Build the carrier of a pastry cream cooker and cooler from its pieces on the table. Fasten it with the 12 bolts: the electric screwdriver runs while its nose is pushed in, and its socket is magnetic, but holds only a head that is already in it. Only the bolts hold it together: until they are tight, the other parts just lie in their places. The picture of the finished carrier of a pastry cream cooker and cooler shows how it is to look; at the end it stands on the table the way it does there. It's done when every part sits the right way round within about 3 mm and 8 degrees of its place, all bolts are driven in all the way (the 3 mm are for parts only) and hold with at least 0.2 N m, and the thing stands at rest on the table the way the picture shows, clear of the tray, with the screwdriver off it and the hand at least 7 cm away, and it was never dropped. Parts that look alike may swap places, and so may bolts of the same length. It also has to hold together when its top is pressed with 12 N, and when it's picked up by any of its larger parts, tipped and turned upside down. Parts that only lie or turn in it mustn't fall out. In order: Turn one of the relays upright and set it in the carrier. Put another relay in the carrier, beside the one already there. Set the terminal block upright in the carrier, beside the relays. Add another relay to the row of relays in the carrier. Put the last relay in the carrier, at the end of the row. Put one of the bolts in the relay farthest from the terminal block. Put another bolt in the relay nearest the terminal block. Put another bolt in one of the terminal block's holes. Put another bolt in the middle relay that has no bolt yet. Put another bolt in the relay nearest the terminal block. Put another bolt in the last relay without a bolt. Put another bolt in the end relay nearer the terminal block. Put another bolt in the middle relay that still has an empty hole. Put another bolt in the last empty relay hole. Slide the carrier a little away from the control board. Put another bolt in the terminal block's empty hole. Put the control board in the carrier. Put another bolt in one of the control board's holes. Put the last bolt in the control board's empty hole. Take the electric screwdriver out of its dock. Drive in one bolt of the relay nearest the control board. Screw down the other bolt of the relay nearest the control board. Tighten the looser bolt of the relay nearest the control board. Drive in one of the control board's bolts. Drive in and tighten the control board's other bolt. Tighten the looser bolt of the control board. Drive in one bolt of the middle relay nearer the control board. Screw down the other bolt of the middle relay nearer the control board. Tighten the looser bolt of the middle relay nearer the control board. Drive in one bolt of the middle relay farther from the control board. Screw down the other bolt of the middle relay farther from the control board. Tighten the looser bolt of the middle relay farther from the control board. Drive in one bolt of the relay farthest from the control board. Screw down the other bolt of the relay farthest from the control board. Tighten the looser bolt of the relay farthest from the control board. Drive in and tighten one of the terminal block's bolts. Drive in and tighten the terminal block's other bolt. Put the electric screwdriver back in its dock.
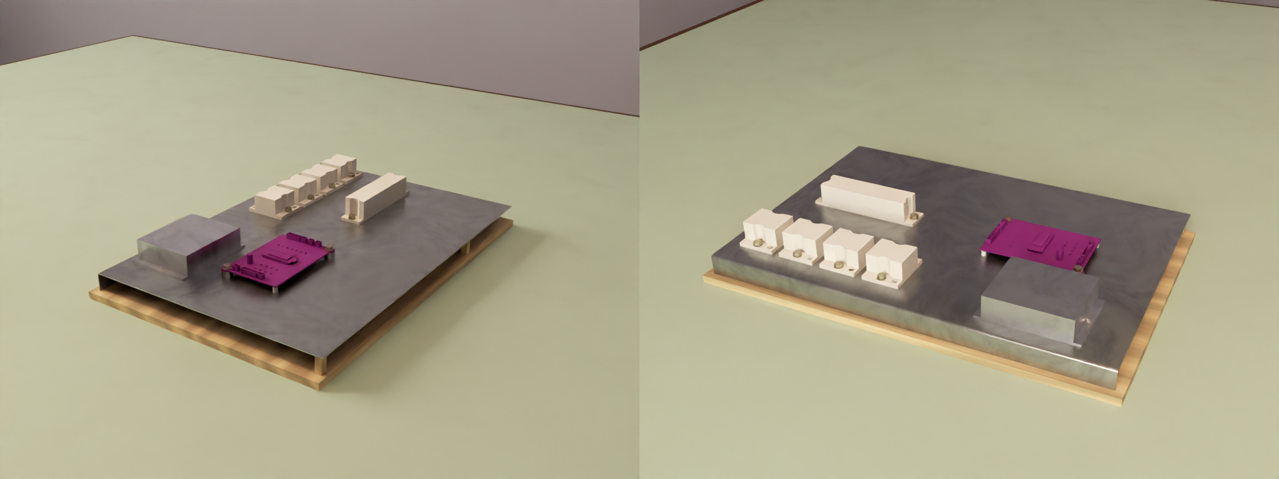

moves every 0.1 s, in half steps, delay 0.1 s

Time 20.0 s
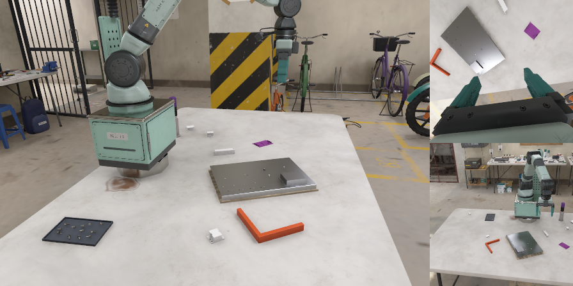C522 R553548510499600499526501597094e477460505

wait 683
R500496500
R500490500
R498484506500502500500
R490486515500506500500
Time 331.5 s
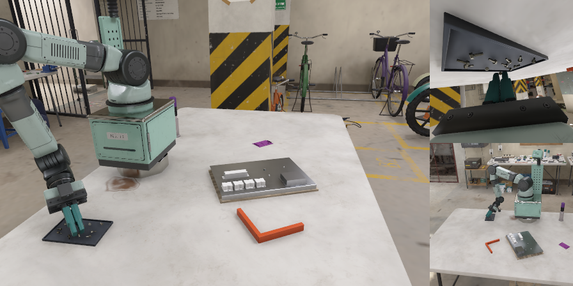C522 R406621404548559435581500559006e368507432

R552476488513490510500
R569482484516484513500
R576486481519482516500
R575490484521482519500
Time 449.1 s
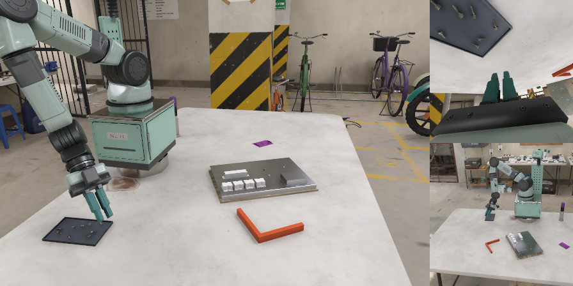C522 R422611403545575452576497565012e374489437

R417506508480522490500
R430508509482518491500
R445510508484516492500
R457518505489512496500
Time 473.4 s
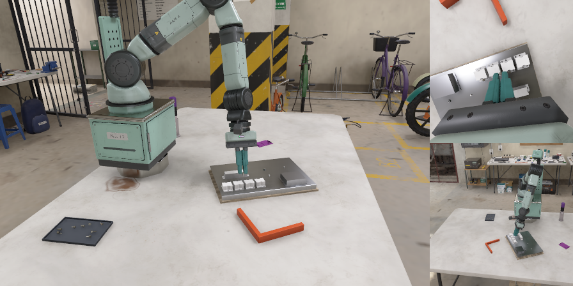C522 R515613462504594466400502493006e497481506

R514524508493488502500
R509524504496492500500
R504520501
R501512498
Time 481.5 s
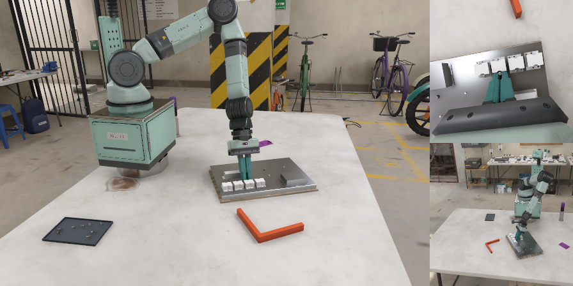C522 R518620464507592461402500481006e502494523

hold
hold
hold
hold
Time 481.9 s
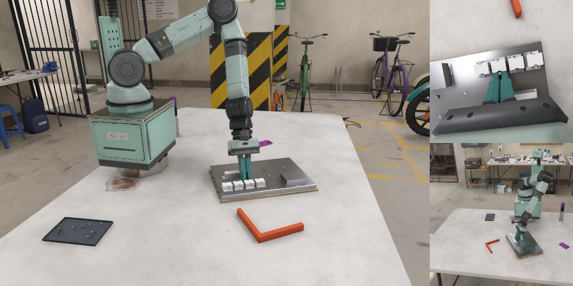C522 R518620464507592461402500481006e502494523

hold
hold
hold
hold
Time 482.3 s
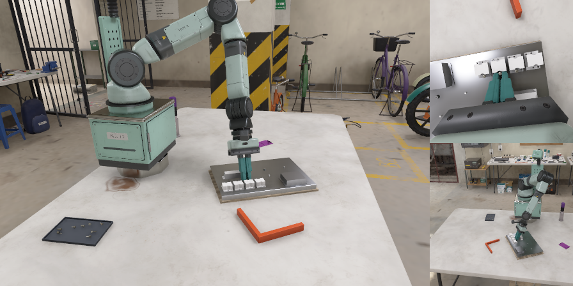C522 R518620464507592461402500481006e502494523

hold
hold
hold
hold
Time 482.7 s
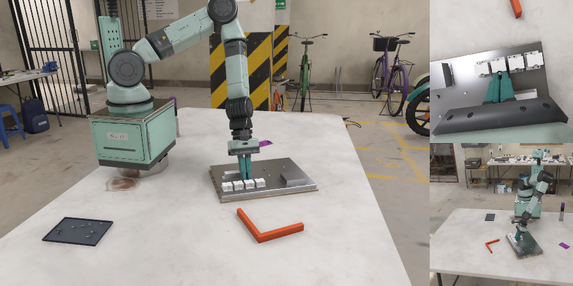C522 R518620464507592461402500481006e502494523

hold
hold
hold
hold
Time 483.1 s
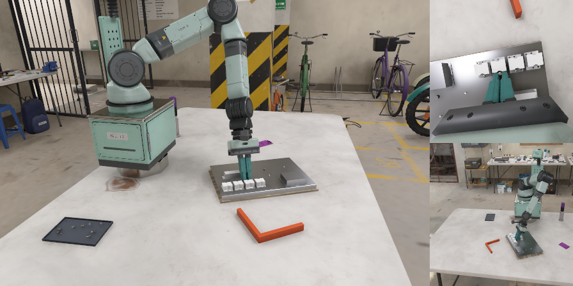C522 R518620464507592461402500481006e502494523

hold
hold
hold
hold
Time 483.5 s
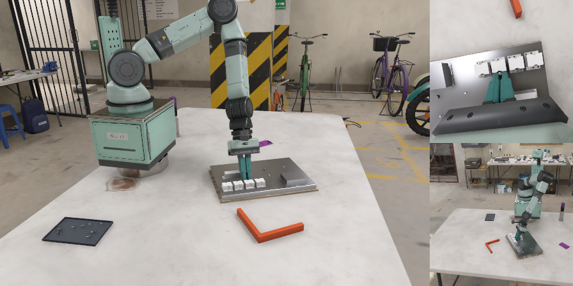C522 R518620464507592461402500481006e502494523

hold
hold
hold
hold
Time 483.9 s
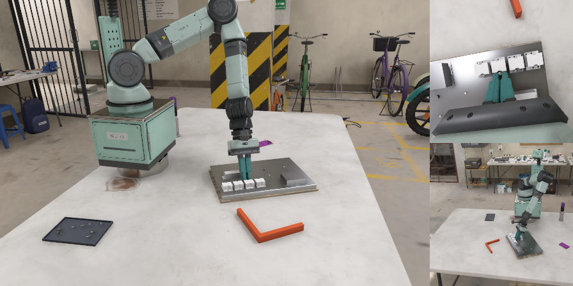C522 R518620464507592461402500481006e502494523

hold
hold
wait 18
R502498501
R503498499
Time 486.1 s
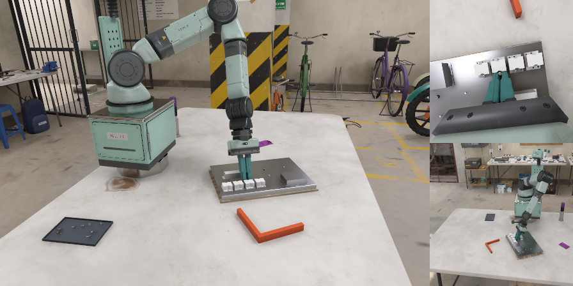C522 R518620464507592461402500481006e502494523

hold
hold
R500502500
hold
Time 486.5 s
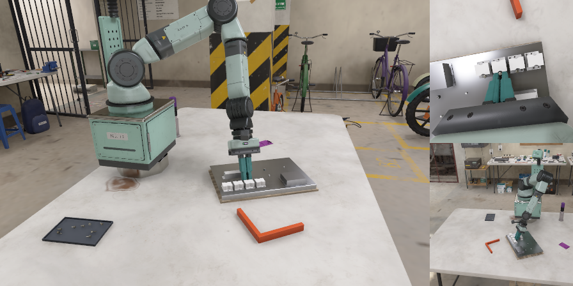C522 R518620464507592461402500481006e502494522

R500504500
R502504501
R500504500
R500504500
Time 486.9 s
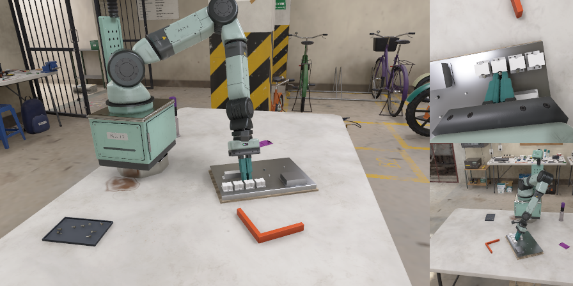C522 R519621464507592461402500481006e502494522

hold
hold
hold
hold
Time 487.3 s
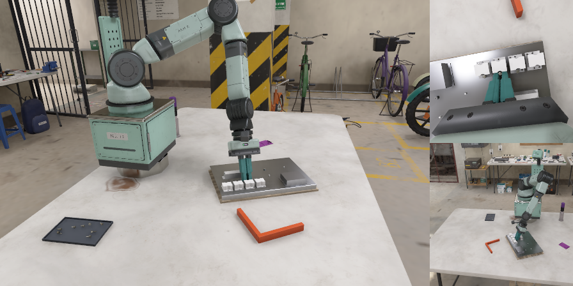C522 R518621464507592461402500481006e502495523

hold
hold
hold
hold
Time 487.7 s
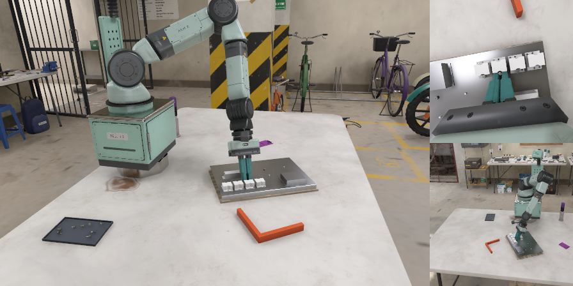C522 R518621464507592461402500481006e502495523

hold
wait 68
R500502500500500500506
hold
hold
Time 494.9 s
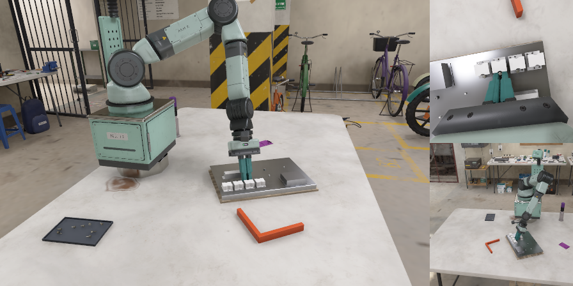C522 R518621464507592461402500481006e502495523

hold
hold
R501496503
R500488504
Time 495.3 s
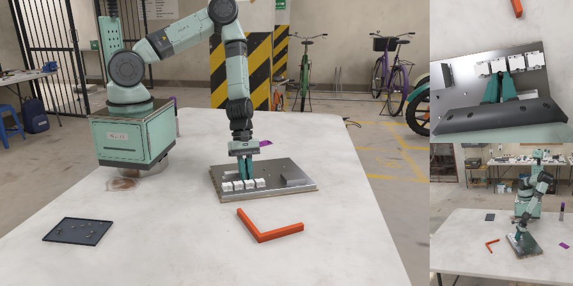C522 R518621464507592461402500481012e502495523

R494478504502500501500
R486470503504498501500
R470472495510494502500
R456478485518490503500e487460445
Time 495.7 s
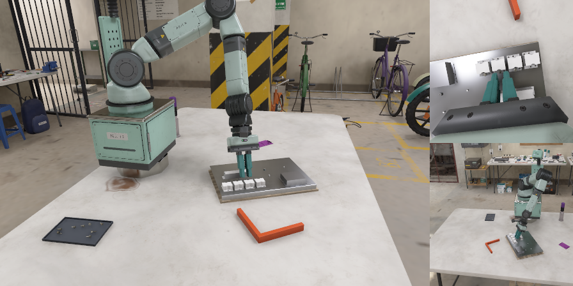C522 R517616465507592463402500480012e500489520

R444486474525486508500
R432490465529484509500e482460381
R426494464531482508500
R423496467531482510500
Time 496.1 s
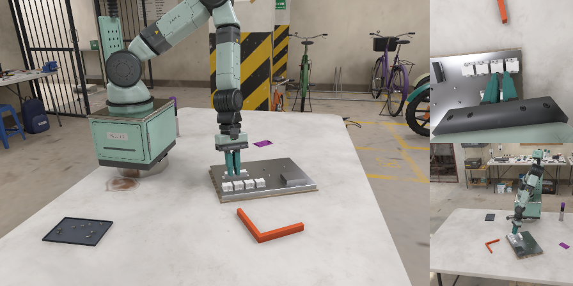C522 R506613460506598479404499471012e497481503

R421496471530482512500
R413494470529482514500
R411494469529480514500
R409494468526478515500
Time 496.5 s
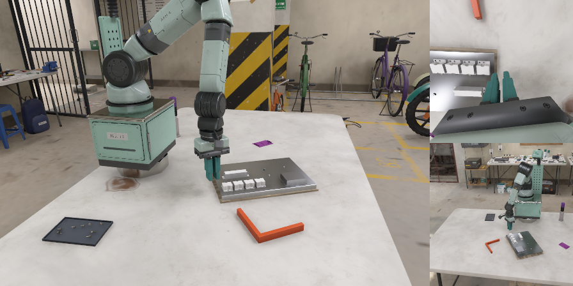C522 R488612453499600501409500458012e492478483

R407496470524478516500
R403498468524478516500
R397496466524476516500
R392494468521474517500
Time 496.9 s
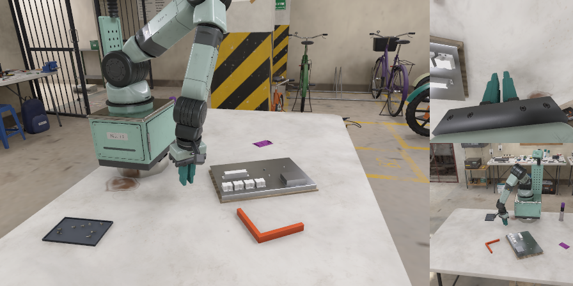C522 R468611446486597519417499444012e491483471

R392494468519474518500
R395496465519474518500
R397498461518476520500
R398498460518476520500
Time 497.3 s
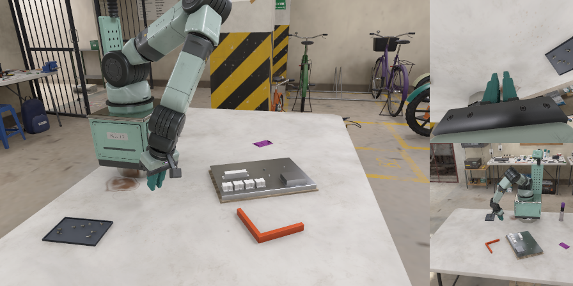C522 R443610438468590530431500427012e490492457

R398502460517476522500
R398504458516476524500e517586468
R404506456516478526500e529610481
R408506455516478526500e524616484
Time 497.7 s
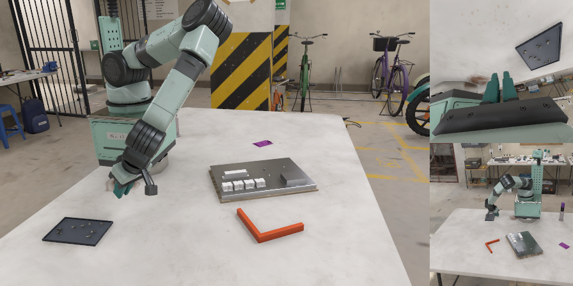C522 R423610430451580534443500418012e491504450

R414508455514480525500e513608484
R424506459511482521500e503598486
R434508465508486518500e499588491
R445510470507488516500
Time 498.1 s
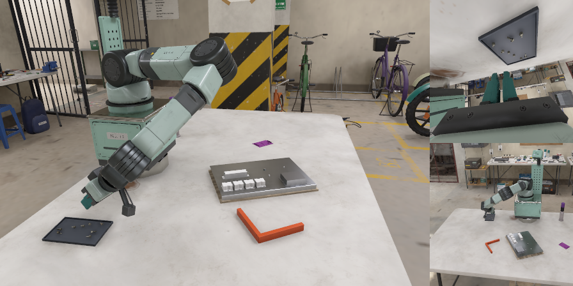C522 R405611421433566533455500410012e494526447

R459516478504490512500
R474524485503492510500
R486526492
R494520498
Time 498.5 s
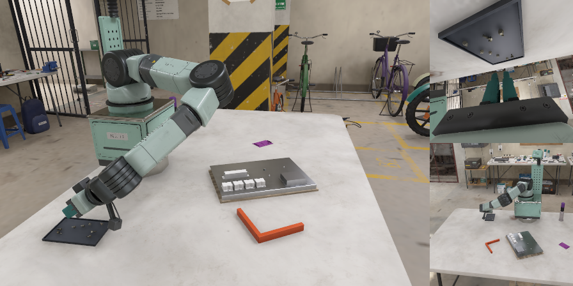C522 R396614416425558531462500407012e492539445

R498512499
R500504500
hold
hold
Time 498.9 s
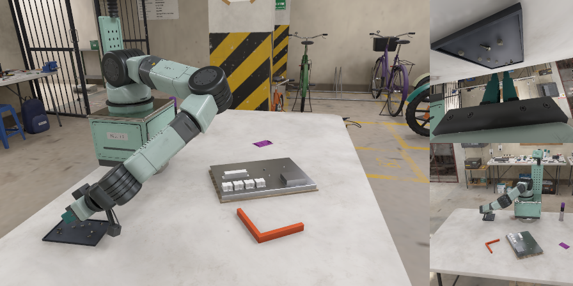C522 R395617415424558530462499407012e491542444

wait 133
R501508503
R503516503
R503524503
R503528503
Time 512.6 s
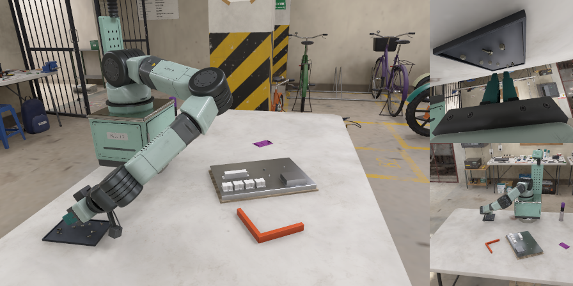C522 R395619416424558530462499407012e491542444

R501524503
R500514500
R500506500
R500502500500500500497
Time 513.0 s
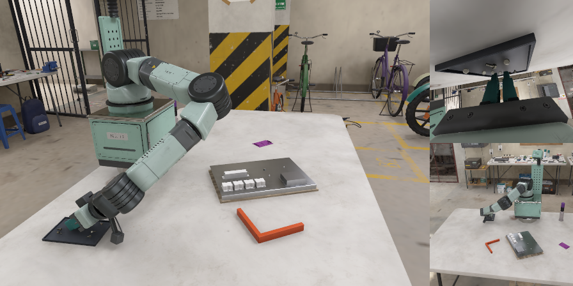C522 R396624416424558530462499407012e491546444

R500500500500500500497
R500500500500500500497
R500500500500500500497
hold
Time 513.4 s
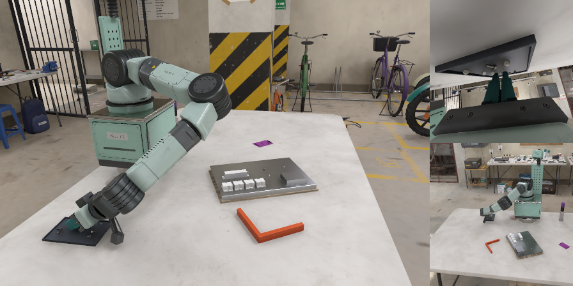C522 R396624416424558530462499407006e491546444

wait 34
R500496500
R500488500
R503478499500498500500
R510466497499496497500
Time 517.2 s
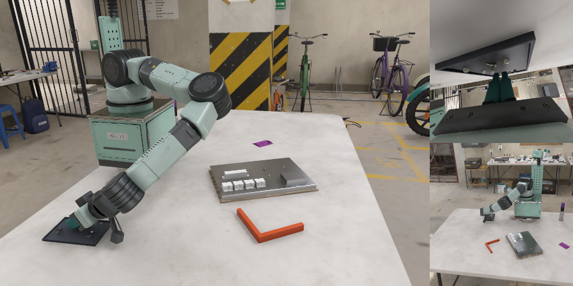C522 R396623416424558530462499407006e491545444

R519458495498490495500e523468524
R530454490497482490500e531456536
R544452487495476485500
R558448484497472481500
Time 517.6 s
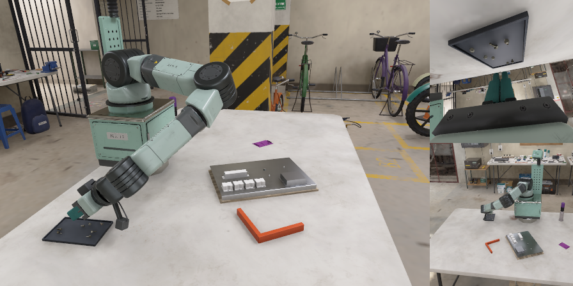C522 R399614415424561524470499405006e495538449

R565448483497470481500
R565448483497468480500
R564452484497468480500
R563454486499468480500
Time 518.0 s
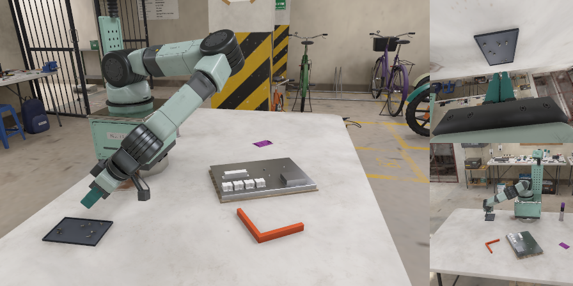C522 R414602411432573504494499400006e500511460

R564458491502466479500
R565462493502466479500
R566470496504468480500
R568474497505468481500e478432534
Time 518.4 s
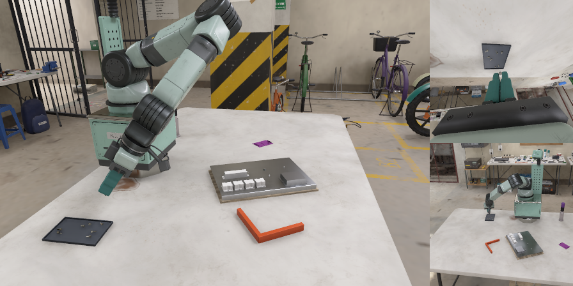C522 R426594409443582490516499401006e497496466

R565480500505470481500e479444531
R568484503507468481500
R570488508507468481500
R569492510510468480500
